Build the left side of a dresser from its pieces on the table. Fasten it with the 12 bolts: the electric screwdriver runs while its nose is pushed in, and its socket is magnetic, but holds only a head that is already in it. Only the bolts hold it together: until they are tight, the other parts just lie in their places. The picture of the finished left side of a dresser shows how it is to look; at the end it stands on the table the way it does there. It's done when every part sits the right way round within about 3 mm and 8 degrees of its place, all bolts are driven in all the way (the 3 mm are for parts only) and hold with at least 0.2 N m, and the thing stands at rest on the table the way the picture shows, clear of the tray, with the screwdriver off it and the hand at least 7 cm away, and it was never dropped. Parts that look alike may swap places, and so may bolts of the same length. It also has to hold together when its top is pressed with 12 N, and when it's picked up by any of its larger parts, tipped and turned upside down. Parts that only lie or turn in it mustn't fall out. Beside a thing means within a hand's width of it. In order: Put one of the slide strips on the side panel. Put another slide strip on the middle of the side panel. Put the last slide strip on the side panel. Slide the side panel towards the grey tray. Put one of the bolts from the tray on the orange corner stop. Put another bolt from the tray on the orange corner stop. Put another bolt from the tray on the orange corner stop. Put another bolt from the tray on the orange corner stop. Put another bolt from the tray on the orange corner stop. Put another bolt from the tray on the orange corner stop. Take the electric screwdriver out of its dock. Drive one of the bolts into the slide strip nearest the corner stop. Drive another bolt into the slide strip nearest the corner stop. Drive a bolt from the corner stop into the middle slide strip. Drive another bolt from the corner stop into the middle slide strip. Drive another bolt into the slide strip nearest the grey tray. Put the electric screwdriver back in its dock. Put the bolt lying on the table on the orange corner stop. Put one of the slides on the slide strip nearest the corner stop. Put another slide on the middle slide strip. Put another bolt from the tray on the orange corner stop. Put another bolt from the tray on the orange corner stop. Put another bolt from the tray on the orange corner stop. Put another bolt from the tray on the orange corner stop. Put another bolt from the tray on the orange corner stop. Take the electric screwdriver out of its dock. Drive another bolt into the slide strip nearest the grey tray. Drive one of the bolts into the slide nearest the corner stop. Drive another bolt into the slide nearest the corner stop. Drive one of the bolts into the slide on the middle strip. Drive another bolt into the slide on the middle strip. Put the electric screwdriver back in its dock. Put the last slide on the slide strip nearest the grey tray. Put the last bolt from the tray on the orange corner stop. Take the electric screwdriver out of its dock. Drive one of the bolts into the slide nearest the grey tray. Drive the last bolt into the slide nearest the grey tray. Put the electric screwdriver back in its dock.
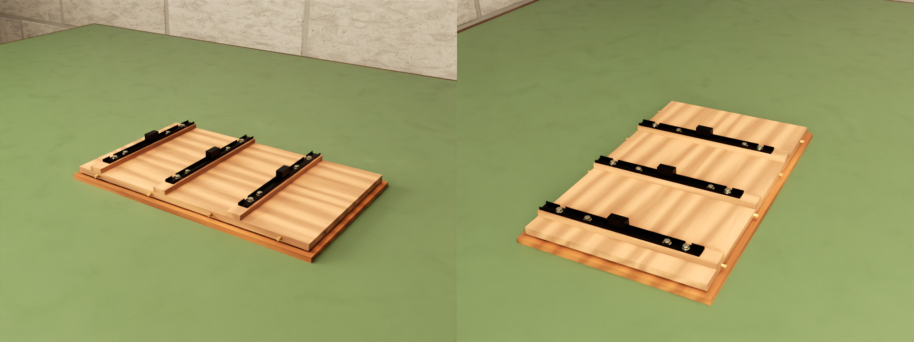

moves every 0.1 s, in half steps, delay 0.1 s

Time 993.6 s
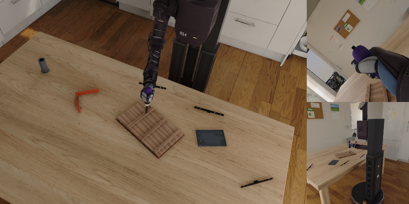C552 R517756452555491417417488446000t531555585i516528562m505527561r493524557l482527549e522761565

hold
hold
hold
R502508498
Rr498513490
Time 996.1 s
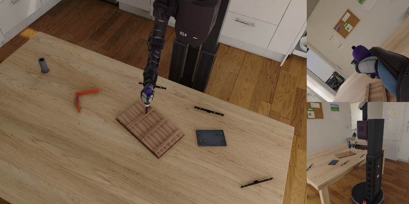C552 R517757452555491417417488446000t531555586i516528562m505527561r492524557l482527549e522761565

hold
hold
hold
R502508498r499512490
hold
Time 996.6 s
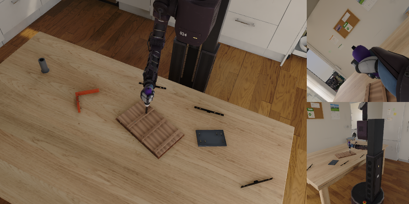C552 R517757452555491417417489446000t531555586i516528562m505527561r492524557l482527549e522761565

hold
hold
hold
hold
hold
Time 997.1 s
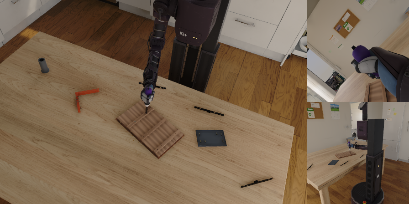C552 R517758452555491417417488446000t531555586i516528562m505527561r493524557l482527549e522761565

R500508498
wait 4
Rt498506496
Rm501512486
Rr499513490
hold
Rt497506496
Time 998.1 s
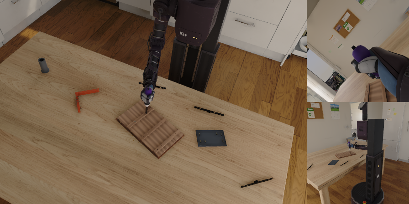C552 R517758452555491417417489446000t531555586i516528562m505527561r493524557l482527549e522761565

Rm500512486l501510494e444492504
hold
hold
hold
Rm499512486
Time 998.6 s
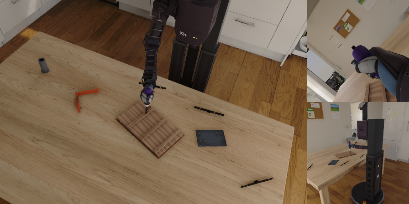C552 R517758452555491417417489446000t531555585i516528562m505527561r493524557l482527549e516760565

hold
Rt498505497
hold
hold
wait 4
R504508494502500500500
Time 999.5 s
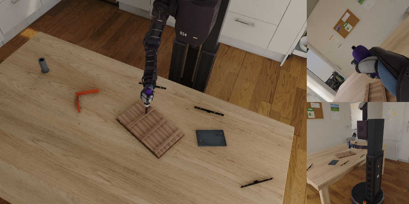C552 R517758452555491417417489446000t531555585i516528562m504527562r493524557l482527549e515760565

R516508477513500509500m500511485
R529510460527500518500
R536518451534500523500
R536526451534500525500r498512490
R534530454534500525500
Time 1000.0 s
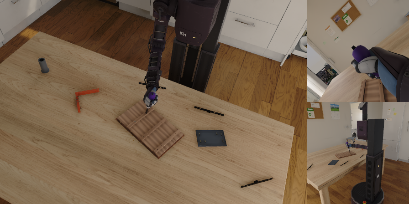C552 R521761445555512417418489444000t531555585i516528562m505527562r493524557l481527549e523762561

R531528458532500523500t497504498
R520516473521500514500
R509500489
R500486500
R500482502
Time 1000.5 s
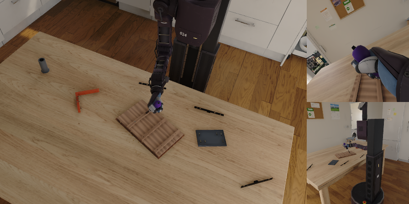C552 R526765438552534421419489442000t530555586i516528562m505527562r492524557l481527549e533763552

R500486500
hold
hold
Rt498505497
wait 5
Rr499513490
hold
hold
Rl500510493
hold
hold
Rt498506497
hold
hold
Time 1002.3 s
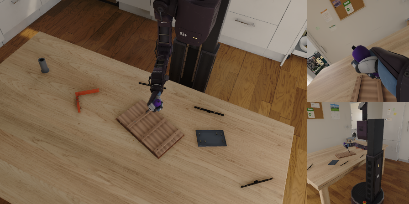C552 R526763438552533421419489442000t531554586i516528562m505527561r493524557l481527549e533763552

hold
hold
Rm501511485
hold
hold
hold
Rm500511485
Rl501510493
Rt497506496r499512489
hold
hold
Rt498506496
hold
hold
hold
hold
Rm499511485r499513490
hold
hold
hold
hold
hold
Rm500511485
hold
hold
hold
hold
hold
hold
Rm501511485
hold
hold
hold
hold
hold
Rm500511485
hold
hold
Ri503509480r498513490
hold
hold
Rm499511485
Ri502509480
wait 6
Rm500511486
hold
hold
hold
hold
Rm501511485
Rr499513490
hold
Ri501509480
hold
Rl500510492
R502494500
R500480500
R494474506502494506500m500512486
R477488518502482522500
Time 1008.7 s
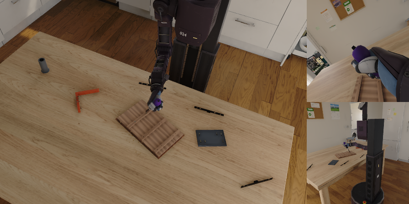C552 R526761438552533421419489442000t531555585i516528562m505527561r493524557l481527549e533763551

R459512537505468537500
R440532550507458545500e292460546
R431544559506454549500m499511485
R427550563507456547500i502509480
R427550565507458545500
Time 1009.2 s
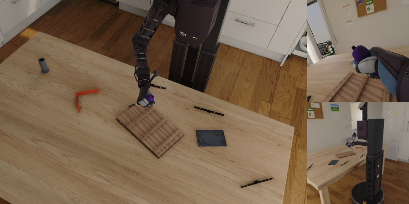C552 R515767449559553439446469421000t531555585i516528562m504527561r493524557l481527549e498757559

R427550565507462543500
R421550562507464541500
R419552562505466538500
R417550560505468537500t497506496
R419548560505470535500
